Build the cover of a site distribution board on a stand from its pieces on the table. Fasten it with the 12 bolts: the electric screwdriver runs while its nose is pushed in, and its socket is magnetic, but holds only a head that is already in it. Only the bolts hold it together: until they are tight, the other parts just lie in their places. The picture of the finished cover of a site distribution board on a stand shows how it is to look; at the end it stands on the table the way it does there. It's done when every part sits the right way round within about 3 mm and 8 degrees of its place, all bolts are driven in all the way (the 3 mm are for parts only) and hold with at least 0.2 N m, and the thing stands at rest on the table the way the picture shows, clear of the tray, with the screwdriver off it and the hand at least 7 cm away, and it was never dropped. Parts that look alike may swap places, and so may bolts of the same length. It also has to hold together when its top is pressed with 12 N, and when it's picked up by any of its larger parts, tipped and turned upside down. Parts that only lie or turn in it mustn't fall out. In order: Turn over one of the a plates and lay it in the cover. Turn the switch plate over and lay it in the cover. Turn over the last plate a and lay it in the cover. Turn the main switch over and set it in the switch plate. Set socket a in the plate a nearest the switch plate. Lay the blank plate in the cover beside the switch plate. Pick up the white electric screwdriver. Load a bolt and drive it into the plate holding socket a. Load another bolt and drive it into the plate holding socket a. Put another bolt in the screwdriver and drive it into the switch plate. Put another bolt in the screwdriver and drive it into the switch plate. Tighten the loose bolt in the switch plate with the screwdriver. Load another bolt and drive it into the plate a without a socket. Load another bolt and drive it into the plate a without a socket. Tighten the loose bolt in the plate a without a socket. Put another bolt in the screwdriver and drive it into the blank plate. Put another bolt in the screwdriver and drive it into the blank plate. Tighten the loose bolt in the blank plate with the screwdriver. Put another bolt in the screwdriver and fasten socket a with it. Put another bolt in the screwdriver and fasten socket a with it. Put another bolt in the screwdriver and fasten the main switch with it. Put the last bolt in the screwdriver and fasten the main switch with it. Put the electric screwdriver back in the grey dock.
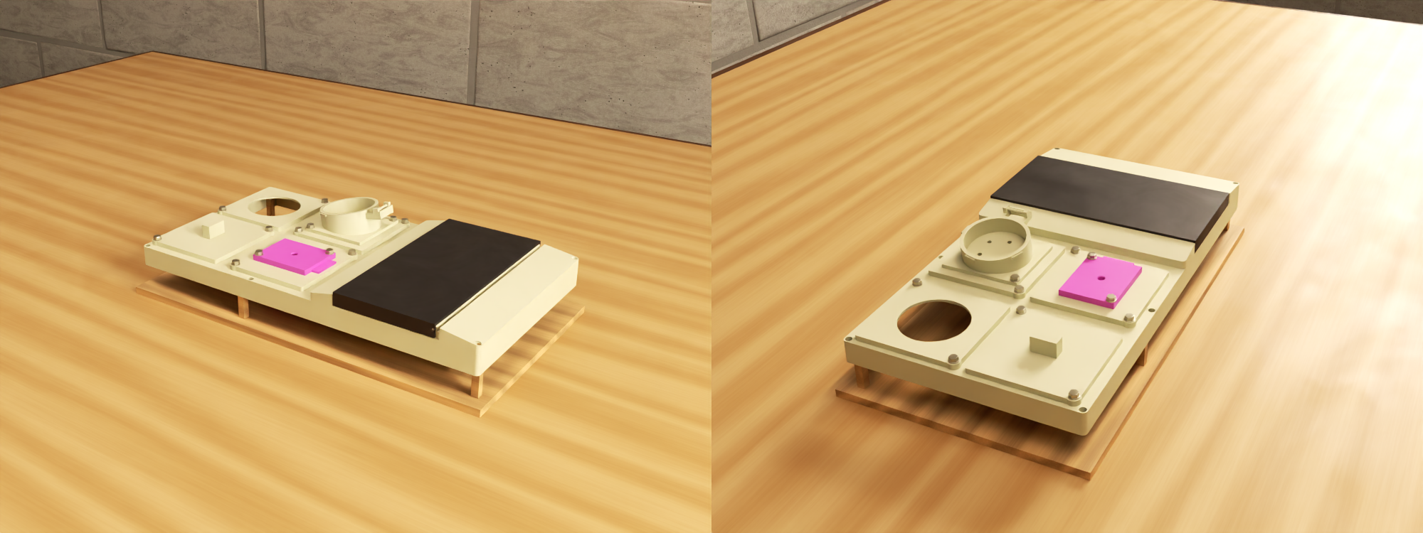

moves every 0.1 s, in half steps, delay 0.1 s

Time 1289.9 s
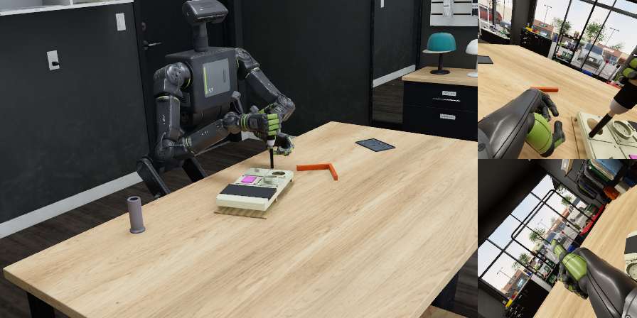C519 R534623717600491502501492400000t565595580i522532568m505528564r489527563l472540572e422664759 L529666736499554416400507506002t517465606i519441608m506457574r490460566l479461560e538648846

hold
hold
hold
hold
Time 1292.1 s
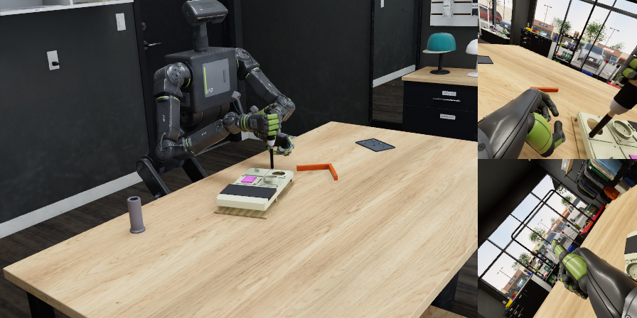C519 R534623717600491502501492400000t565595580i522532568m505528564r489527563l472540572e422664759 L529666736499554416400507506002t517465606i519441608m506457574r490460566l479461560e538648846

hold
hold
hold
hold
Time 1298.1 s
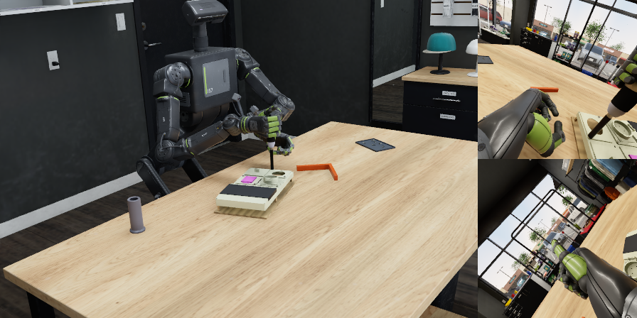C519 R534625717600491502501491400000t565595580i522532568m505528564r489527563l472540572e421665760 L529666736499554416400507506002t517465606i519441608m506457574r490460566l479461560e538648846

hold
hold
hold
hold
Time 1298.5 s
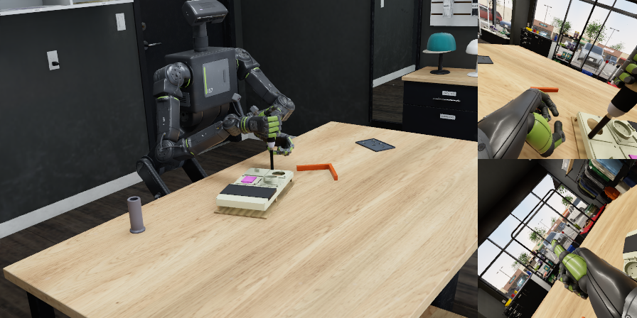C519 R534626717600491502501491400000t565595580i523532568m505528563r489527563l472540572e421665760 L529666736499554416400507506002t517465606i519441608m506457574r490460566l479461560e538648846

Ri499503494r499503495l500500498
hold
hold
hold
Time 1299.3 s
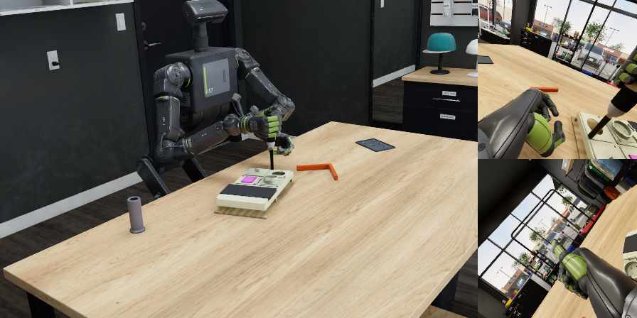C519 R534626717600491502501491400000t565595580i522532568m505528563r489527563l472540572e422665760 L529666736499554416400507506002t517465606i519441608m506457574r490460566l479461560e538648846

hold
hold
hold
hold
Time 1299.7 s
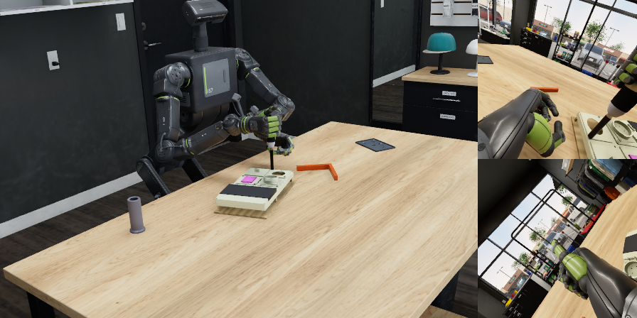C519 R534626717600491502501491400000t565595580i522532568m505528563r489527563l472540572e422665760 L529666736499554416400507506002t517465606i519441608m506457574r490460566l479461560e538648846

hold
hold
hold
hold
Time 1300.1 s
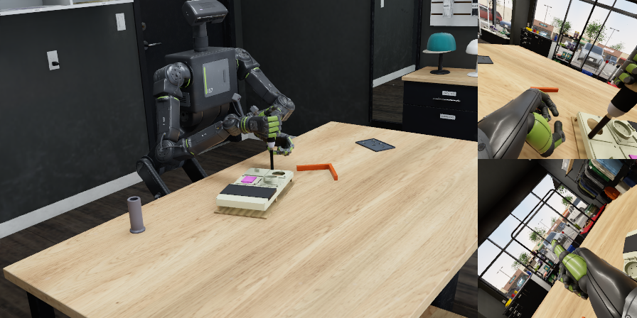C519 R534626717600491502501491400000t565595580i522532568m505528563r489527563l472540572e422665760 L529666736499554416400507506002t517465606i519441608m506457574r490460566l479461560e538648846

hold
hold
R498506501
R498502501
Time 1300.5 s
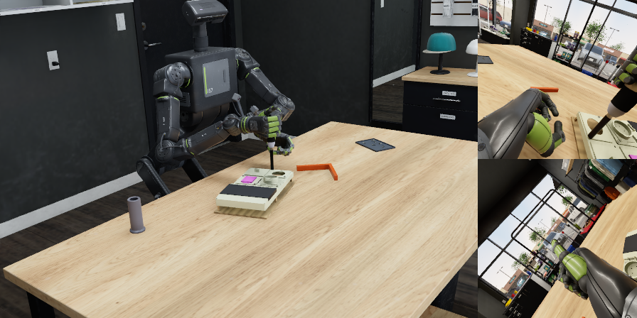C519 R534626717600491502501491400000t565595580i522532568m505528563r489527563l472540572e421665760 L529666736499554416400507506002t517465606i519441608m506457574r490460566l479461560e538648846

R498500501
R498498501
R496496498504500500500
R495496489509500499500
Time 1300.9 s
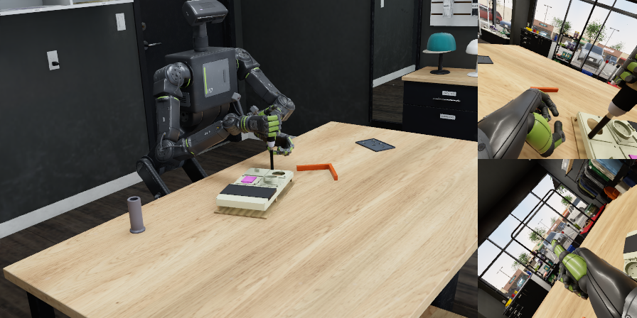C519 R534625717600491502501492400000t565595580i522532568m505528563r489527563l472540572e421665759 L529666736499554416400507506002t517465606i519441608m506457574r490460566l479461560e538648846

R494496478514500496500
R490496469521502496500
R488500461527500495500e493482476
R487502456527500495500
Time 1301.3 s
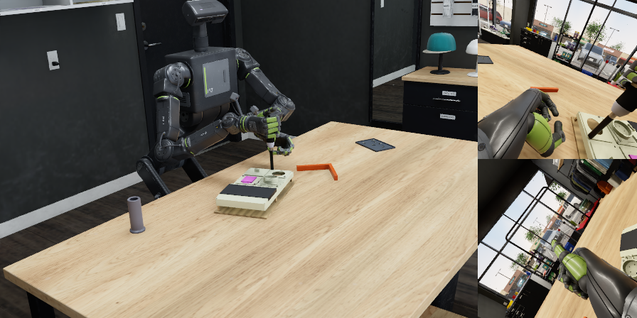C519 R533624711599488500501505400000t565595580i522532567m505528563r489527563l472540572e421662756 L529666736499554416400507506002t517465606i519441608m506457574r490460566l479461560e538648846

R489504455528500497500
R492506460526500496500e494480478
R492506467521500496500
R495504480515500498500
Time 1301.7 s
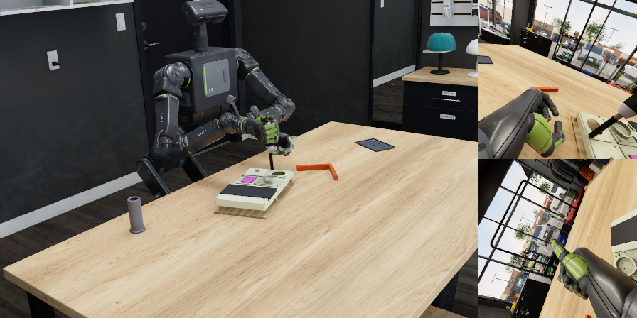C519 R531626701599484498502525403000t565595580i522532567m505528563r489527563l472540572e420659752 L529666736499554416400507506002t517465606i519441608m506457574r490460566l479461560e538648846

R497498488507500500500
R500494496503500501500
R498486497
R498482497
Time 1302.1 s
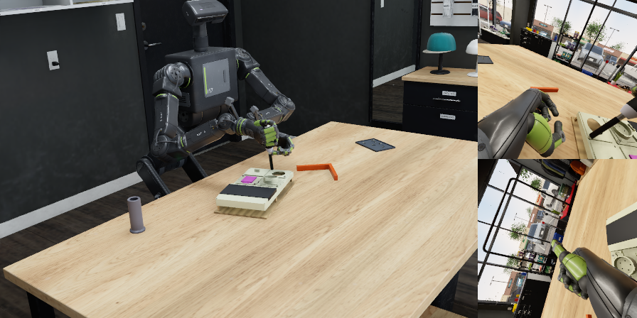C519 R530626698598483497502531405000t565595580i522532567m505528563r489527563l472540571e420657751 L529666736499554416400507506002t517465606i519441608m506457574r490460566l479461560e538648846

R498480497
R500480500
R504478502497500502500
R509472504492502502500
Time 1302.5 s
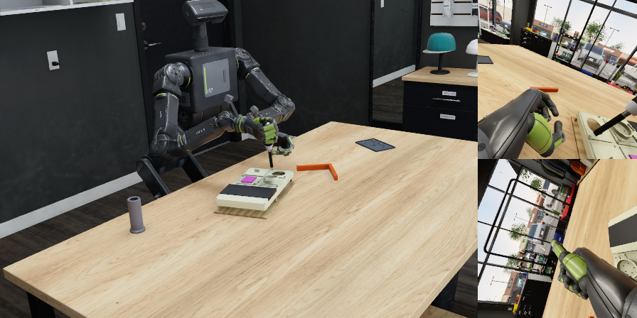C519 R530623697598483497502531405000t565595580i522532567m505528563r489527563l472540571e420656749 L529666736499554416400507506002t517465606i519441608m506457574r490460566l479461560e538648846

R522468501483504506500e524490490
R538468500472506508500
R547476500464506510500
R549484500462506511500
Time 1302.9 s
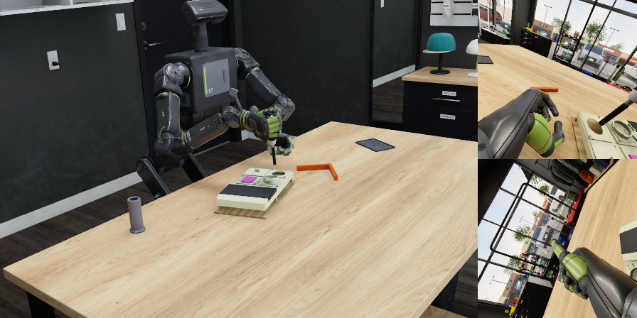C519 R536617696599486496498515401000t565595580i522532567m505528563r489527563l472540571e428654748 L529666736499554416400507506002t517465606i519441608m506457574r490460566l479461560e538648846

R540496501467506508500
R524508501477506505500
R512516500488504503500e512508512
R504520500
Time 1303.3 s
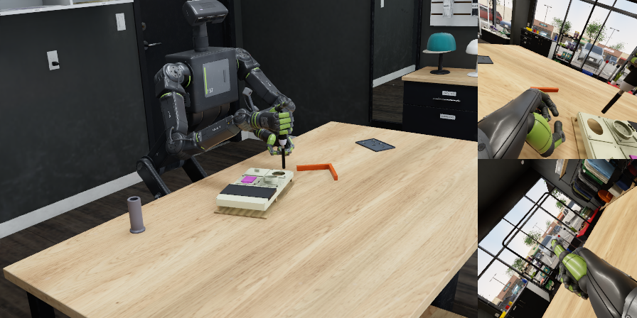C519 R544618695599490495494494400000t565595580i522532567m505528563r489527563l472540571e435656750 L529666736499554416400507506002t517465606i519441608m506457574r490460566l479461560e538648846

R501518502499500503500
R499510503
R499502503
hold
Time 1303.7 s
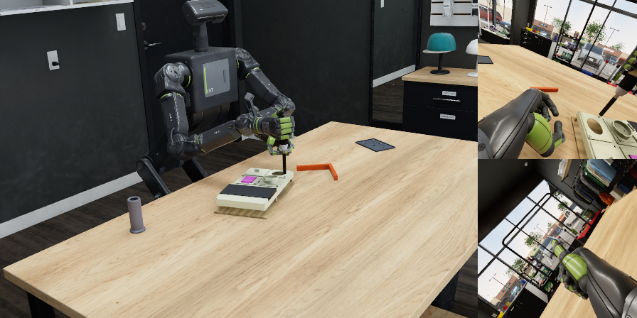C519 R544622695599491495494492401000t565595580i522532567m505528563r489527563l472540571e435657752 L529666736499554416400507506002t517465606i519441608m506457574r490460566l479461560e538648846

hold
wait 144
L502498503
R499498503 L508498509502500499500
R499500503 L519498516504500500500t500501500i499499500
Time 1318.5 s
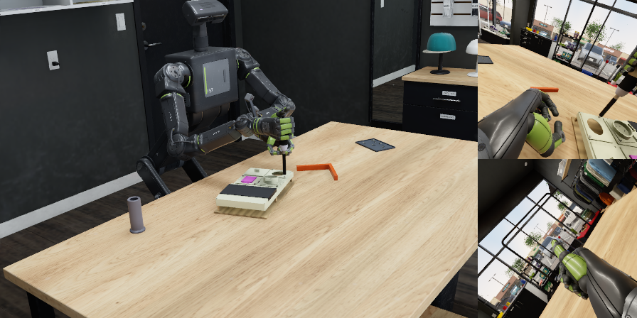C519 R544622695599491495494492401000t565595580i522532567m505528563r489527563l472540571e435657752 L529666736499554416400507506002t517465606i519441608m506457574r490460566l479461560e538648846

R499502503 L538498528508502498500
R501502502 L556500541514502496500e544486537
R501504502 L572500552518504496500
R499504503 L579500557518504496500e554474554
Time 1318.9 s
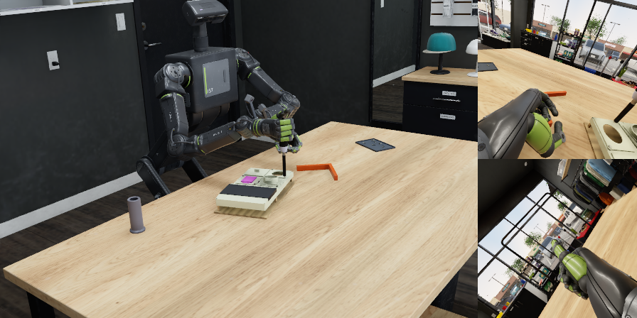C519 R544624695599491495494492401000t565595580i522532567m505528563r489527563l472540571e435658753 L541667745499562422401509508003t517466606i518440608m506456574r490460566l479461560e547645854

R499504503 L585502558520504495500
R499508503 L586504555520504495500e546468552
R498508501 L585506554520502495500
L582506553520502495500e538468550
